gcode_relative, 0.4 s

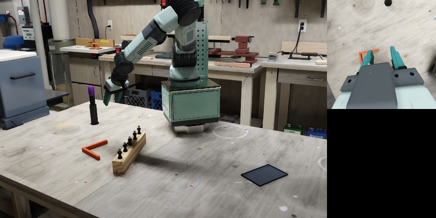R 92 -401 213, -48 -27 -84, -51 86 2, 50. Camera 1541 -449 627, -93 19 -31, 21 98 -3

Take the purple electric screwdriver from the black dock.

G91 G1 X-59.6 Y-53.8 Z21.5 A4.8 B-8.0 C10.5 S57.6
